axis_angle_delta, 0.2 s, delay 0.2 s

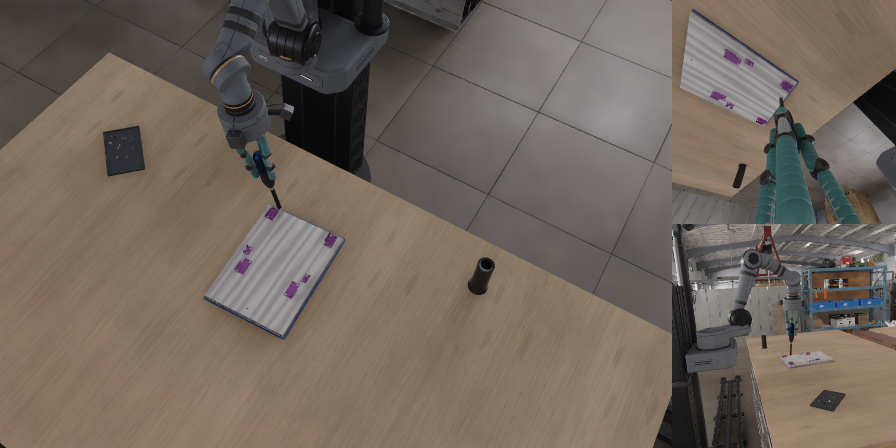R 470 197 206, -3 19 -98, -19 -96 -18, 30. Base. Camera 1206 813 1475, -46 -27 -84, -52 85 2

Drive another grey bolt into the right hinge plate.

position: -1.7 9.6 -0.6; rotation: -0.95 -0.26 -0.15 6.2; gripper: 1.0
base: 0.0 0.0 0.0
